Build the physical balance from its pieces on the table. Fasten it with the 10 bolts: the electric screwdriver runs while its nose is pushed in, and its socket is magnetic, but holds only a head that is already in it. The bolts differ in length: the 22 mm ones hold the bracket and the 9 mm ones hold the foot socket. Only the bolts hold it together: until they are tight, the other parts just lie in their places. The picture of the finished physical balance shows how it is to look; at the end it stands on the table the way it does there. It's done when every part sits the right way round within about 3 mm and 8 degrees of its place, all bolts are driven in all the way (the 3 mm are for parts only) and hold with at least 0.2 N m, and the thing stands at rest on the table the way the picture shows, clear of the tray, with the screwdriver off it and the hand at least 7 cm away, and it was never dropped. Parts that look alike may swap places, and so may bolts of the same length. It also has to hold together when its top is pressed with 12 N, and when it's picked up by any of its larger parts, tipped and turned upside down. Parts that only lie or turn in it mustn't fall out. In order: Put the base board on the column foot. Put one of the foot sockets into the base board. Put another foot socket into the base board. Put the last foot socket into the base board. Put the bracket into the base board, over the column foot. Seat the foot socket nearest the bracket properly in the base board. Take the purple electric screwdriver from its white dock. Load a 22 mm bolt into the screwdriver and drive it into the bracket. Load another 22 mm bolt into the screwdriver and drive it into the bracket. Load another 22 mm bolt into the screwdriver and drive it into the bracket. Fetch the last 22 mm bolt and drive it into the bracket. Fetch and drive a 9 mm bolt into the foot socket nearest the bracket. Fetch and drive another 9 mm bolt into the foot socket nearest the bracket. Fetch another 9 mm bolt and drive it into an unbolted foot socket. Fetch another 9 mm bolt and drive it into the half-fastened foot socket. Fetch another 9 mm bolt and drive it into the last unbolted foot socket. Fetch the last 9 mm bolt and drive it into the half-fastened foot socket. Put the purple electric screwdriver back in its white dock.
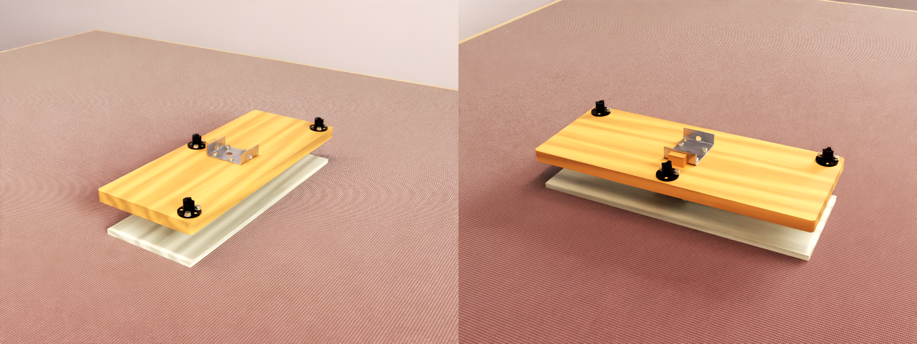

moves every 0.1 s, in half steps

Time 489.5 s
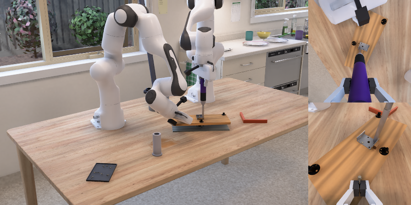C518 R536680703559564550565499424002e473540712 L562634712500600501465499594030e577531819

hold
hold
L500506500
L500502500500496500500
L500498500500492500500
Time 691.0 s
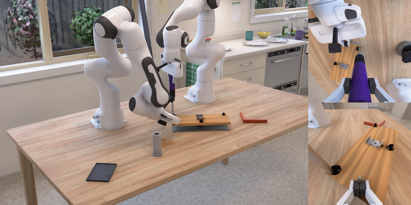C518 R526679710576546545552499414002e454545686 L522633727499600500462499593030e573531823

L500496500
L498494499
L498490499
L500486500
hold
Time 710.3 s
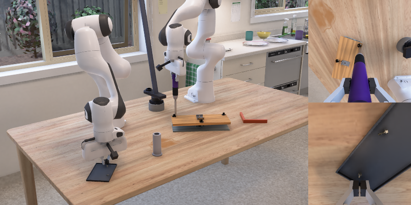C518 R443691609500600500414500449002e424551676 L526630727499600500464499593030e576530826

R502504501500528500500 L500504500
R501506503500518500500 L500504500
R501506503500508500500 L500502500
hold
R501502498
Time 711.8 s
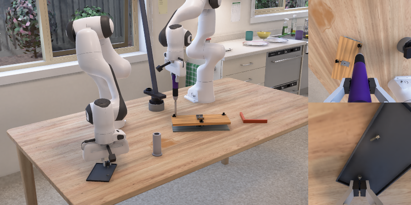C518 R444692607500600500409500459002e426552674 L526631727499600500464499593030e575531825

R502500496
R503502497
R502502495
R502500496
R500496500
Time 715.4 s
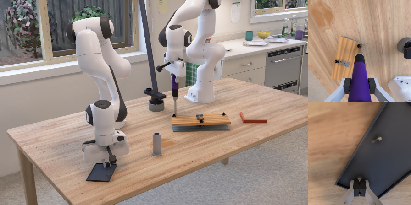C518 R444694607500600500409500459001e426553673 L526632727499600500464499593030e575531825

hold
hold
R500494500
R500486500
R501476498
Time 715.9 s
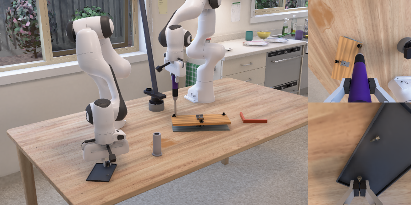C518 R444692607500600500409500459002e426552674 L526632727499600500464499593030e575531825

R500472500
R500478500
R500490500
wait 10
L500502500
hold
L500504500
hold
hold
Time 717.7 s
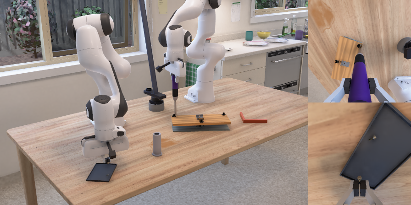C518 R445688607500600500409500459002e426550677 L526632727499600500464499593030e575531825

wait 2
R499496502500502500500
R504484506500506500500 L500502504
R510472511501514498500 L501502507
R519468522504532495500
R524470535509548491500 L499504502
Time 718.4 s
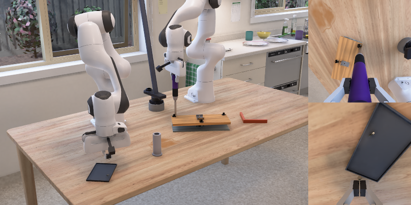C518 R447683609502600501404502471002e427546681 L526632728499600499464500593030e576530826

R530472542511558490500 L499504493
R533474543513560490500 L501502487
R536478547515560491500 L501502487502500501500
R534478548515560491500 L500502496
R532480547517560492500 L495502502
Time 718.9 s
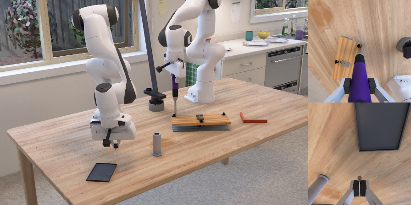C518 R455677621513599508404511527002e431540691 L526632726499600502465497594030e575531823

R534480548518558493500 L493502506
R535484549520558494500 L494502504
R535484549521558496500 L499502502
R535486550523558497500 L506502501
R536488551523556497500 L513502501
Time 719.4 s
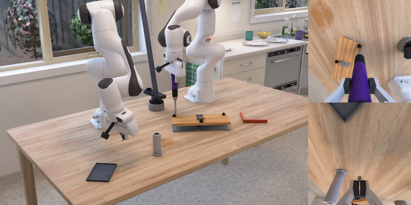C518 R465672634524596515435505576002e437535700 L525632727500600501465499594030e575531824

R537494549526556496500 L511502500
R538498547528556497500
R535498549529556500500 L499502502
R537498549528554501500 L496502500
R535498549530554500500 L496506500
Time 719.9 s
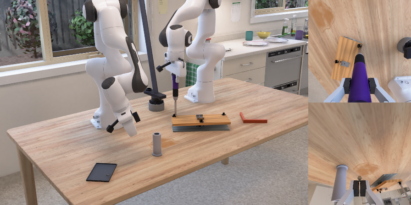C518 R475671648535591522482483597002e441533707 L526632727499600500465499594030e575531825

R534498548530554500500 L500508500
R534496548532552501500 L502508501
R535496549534552502500 L502508501
R537498549536550503500 L500508500
R537498549535550505500 L500508500
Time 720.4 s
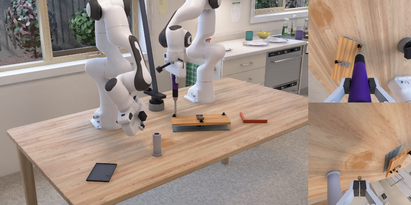C518 R484670660546584528530455584002e445532712 L526633727499600501465499594030e575531824

R537496549537550505500
R537496549539548506500
R539496550539546506500
R539496550539546506500
R536498551541546507500
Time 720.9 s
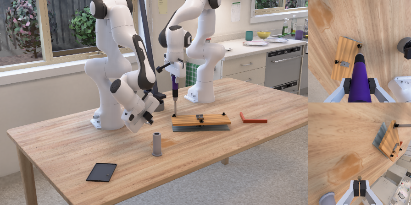C518 R495669674556576533564435541002e448531717 L526633727499600501465499593030e575531824

R537500549543544506500
R537498549544542509500 L499500502
R537496549546542510500 L499496502
R537496549546542510500 L499496502
R536496551546540510500
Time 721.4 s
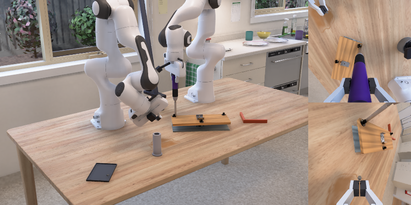C518 R505669686564566538575436484002e450532718 L526632727499600500465499594030e575531825

R536496551547538512500
R535496550547536512500
R535498550550536511500
R534500548550536511500
R534506546551532514500
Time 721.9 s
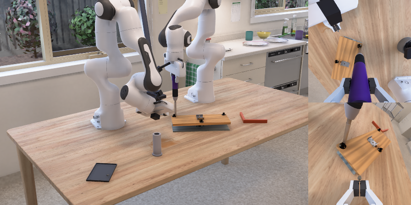C518 R514668700572555542566464434002e451532717 L526632727499600500465499594030e575531825

R537514545551530514500e501514433
R537524540547528512500
R536530533537522510500
R529534524522512505500
R521532516
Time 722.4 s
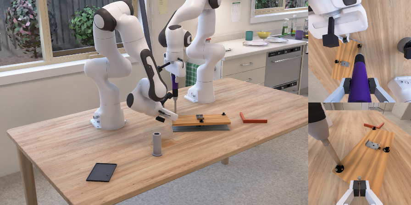C518 R524675709576546545551499414002e452540694 L526632727499600500465499594030e575531825

R512520508
R505510502
R502506501
R502506501
hold
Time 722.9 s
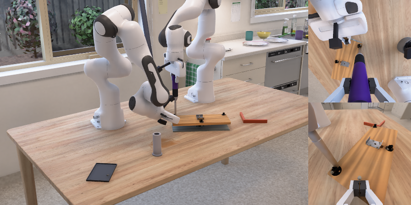C518 R526679710576546545551499414002e454544687 L526632727499600500465499593030e575531825

R500502500
R498502499
hold
R500502500
R502504501
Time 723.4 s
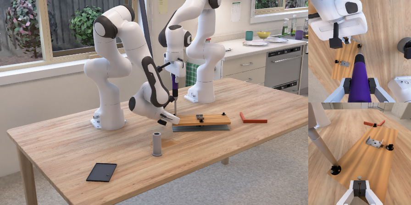C518 R525679710576546545551499414002e454544687 L526632727499600500465499593030e575531825

hold
R500504500
hold
R500506500
hold
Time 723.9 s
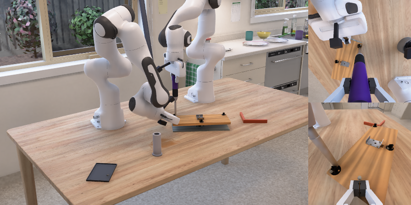C518 R526679710576546545551499414002e454545686 L526632727499600500465499594030e575531825

hold
hold
hold
hold
hold
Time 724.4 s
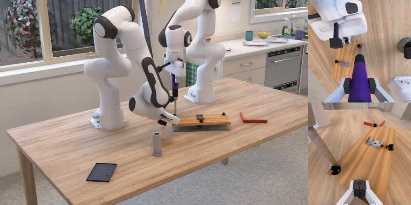C518 R526679710576546545551499414002e454545686 L526632727499600500465499594030e575531825

hold
L500502500
L500504500
L500506500
L502508501
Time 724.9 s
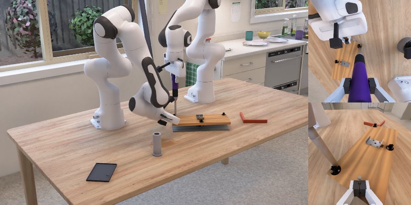C518 R526679710576546545551499414002e454545686 L526632727499600501465499594030e575531824

L502510501
L500510500
hold
L500508500
hold
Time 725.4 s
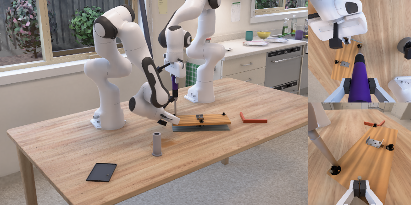C518 R526679710576546545551499414002e454545686 L526633727499600501465499593030e575531824

hold
L502508501
hold
hold
L500510500
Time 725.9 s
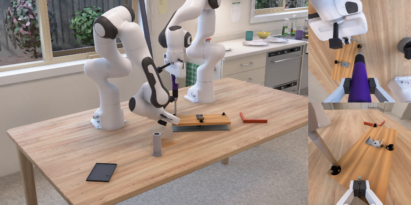C518 R526679710576546545551499414002e454545686 L526633727499600501465499593030e575531824

hold
hold
hold
hold
hold
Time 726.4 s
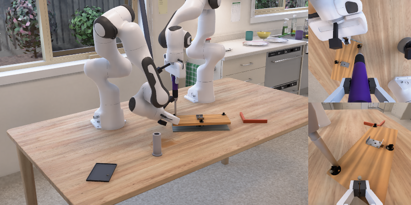C518 R526679710576546545551499414002e454545686 L526633727499600501465499593030e575531824

hold
hold
hold
L499510502
hold
